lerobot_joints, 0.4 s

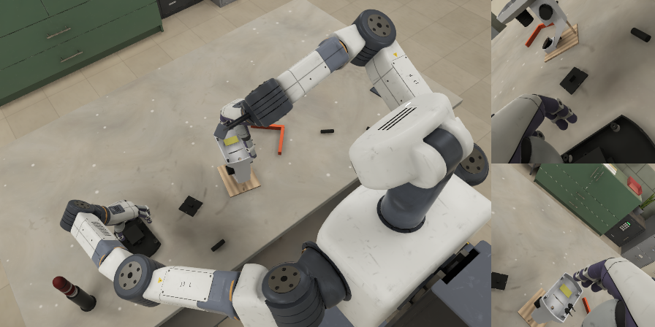R joints 113 9 -81 106 -102 100 -84, 445 75 436, 0 0 -100, 100 0 0, 96, tips 15 -12 123, 21 106 124, 4 106 125, -13 107 122, -28 104 102. L joints 63 40 -65 34 111 -82 -101, 613 389 72, 0 0 -100, -8 100 0, 80, tips 15 1 125, 24 -94 125, 6 -94 125, -10 -40 66, -21 -39 60. Torso joints 722. Base. Camera -69 379 1165, 49 -31 -81, -60 -80 -6
{"right_j1.pos": 112.7, "right_j2.pos": 8.6, "right_j3.pos": -81.1, "right_j4.pos": 106.5, "right_j5.pos": -101.9, "right_j6.pos": 100.2, "right_j7.pos": -84.3, "right_grip.pos": 100, "right_thumb_x.pos": 14.9, "right_thumb_y.pos": -11.9, "right_thumb_z.pos": 123.1, "right_index_x.pos": 21.1, "right_index_y.pos": 105.6, "right_index_z.pos": 124.2, "right_middle_x.pos": 3.9, "right_middle_y.pos": 106.2, "right_middle_z.pos": 125.3, "right_ring_x.pos": -12.5, "right_ring_y.pos": 106.7, "right_ring_z.pos": 121.6, "right_little_x.pos": -28.1, "right_little_y.pos": 104.4, "right_little_z.pos": 102.2, "left_j1.pos": 63.0, "left_j2.pos": 39.9, "left_j3.pos": -65.2, "left_j4.pos": 33.8, "left_j5.pos": 110.5, "left_j6.pos": -82.0, "left_j7.pos": -101.0, "left_grip.pos": 83, "left_thumb_x.pos": 15.1, "left_thumb_y.pos": 0.8, "left_thumb_z.pos": 124.6, "left_index_x.pos": 23.7, "left_index_y.pos": -94.1, "left_index_z.pos": 125.4, "left_middle_x.pos": 5.9, "left_middle_y.pos": -93.9, "left_middle_z.pos": 125.4, "left_ring_x.pos": -10.3, "left_ring_y.pos": -39.7, "left_ring_z.pos": 65.9, "left_little_x.pos": -21.4, "left_little_y.pos": -39.2, "left_little_z.pos": 59.7, "t1.pos": 721.8, "forward.pos": 0.0, "left.pos": 0.0, "turn_left.pos": 0.0}

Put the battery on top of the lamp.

{"right_j1.pos": 112.7, "right_j2.pos": 8.6, "right_j3.pos": -81.1, "right_j4.pos": 106.4, "right_j5.pos": -101.9, "right_j6.pos": 100.2, "right_j7.pos": -84.3, "right_grip.pos": 100, "right_thumb_x.pos": 14.9, "right_thumb_y.pos": -11.9, "right_thumb_z.pos": 123.1, "right_index_x.pos": 21.1, "right_index_y.pos": 105.6, "right_index_z.pos": 124.3, "right_middle_x.pos": 3.9, "right_middle_y.pos": 106.2, "right_middle_z.pos": 125.3, "right_ring_x.pos": -12.6, "right_ring_y.pos": 106.7, "right_ring_z.pos": 121.6, "right_little_x.pos": -28.1, "right_little_y.pos": 104.3, "right_little_z.pos": 102.2, "left_j1.pos": 62.7, "left_j2.pos": 39.1, "left_j3.pos": -65.1, "left_j4.pos": 32.1, "left_j5.pos": 110.4, "left_j6.pos": -81.8, "left_j7.pos": -102.1, "left_grip.pos": 83, "left_thumb_x.pos": 15.1, "left_thumb_y.pos": 0.7, "left_thumb_z.pos": 124.6, "left_index_x.pos": 23.7, "left_index_y.pos": -94.2, "left_index_z.pos": 125.4, "left_middle_x.pos": 5.8, "left_middle_y.pos": -93.8, "left_middle_z.pos": 125.5, "left_ring_x.pos": -10.4, "left_ring_y.pos": -39.7, "left_ring_z.pos": 65.8, "left_little_x.pos": -21.0, "left_little_y.pos": -39.3, "left_little_z.pos": 60.0, "t1.pos": 721.7, "forward.pos": 0.0, "left.pos": -0.1, "turn_left.pos": 0.0}
